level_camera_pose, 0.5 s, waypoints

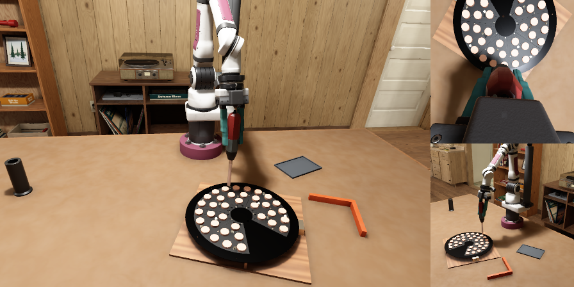R 62 326 660, 8 97 -25, -96 0 -29, 32. Camera 520, 2 46 89, 100 -4 0
R515582415508597475404500471032

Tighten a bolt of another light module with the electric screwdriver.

R517583417508597475404500471020
